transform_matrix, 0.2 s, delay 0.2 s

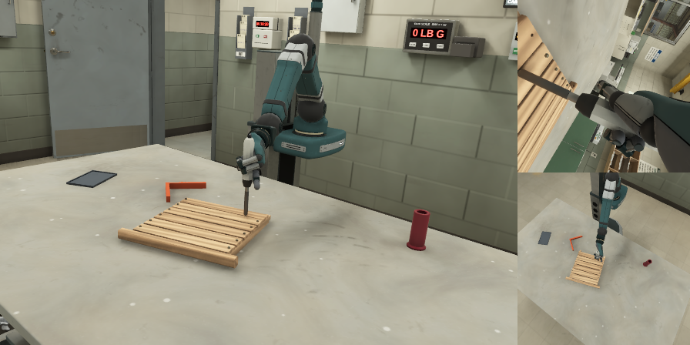R 258 -728 157, -34 -86 -37, 92 -38 4, 0, tips 65 96 79, 21 32 70, 5 34 59. Base. Camera 977 -1580 501, -57 77 -29, 79 60 6
matrix: 0.180 0.924 -0.338 0.258 0.331 -0.380 -0.864 -0.728 -0.926 0.044 -0.374 0.157; gripper: 0.000; thumb: 0.065 0.096 0.079; index: 0.021 0.032 0.070; middle: 0.005 0.034 0.059
base: 0.000 0.000 0.000

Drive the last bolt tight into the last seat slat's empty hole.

matrix: 0.167 0.938 -0.303 0.282 0.347 -0.343 -0.873 -0.713 -0.923 0.041 -0.383 0.189; thumb: 0.064 0.096 0.080; index: 0.021 0.035 0.063; middle: 0.005 0.038 0.055
